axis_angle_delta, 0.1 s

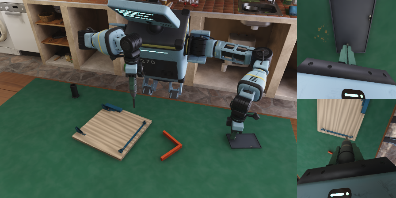R 513 -9 286, 0 -3 -100, -97 -26 0, 35. L 455 492 21, 0 1 -100, 100 4 0, 2. Base. Camera 1361 321 889, -76 -23 -60, -28 96 -1

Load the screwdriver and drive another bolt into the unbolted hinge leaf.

right position: 0.0 0.0 0.1; gripper: 2.5
left position: 0.1 0.0 1.7; gripper: 0.0
base: 0.0 0.0 0.0
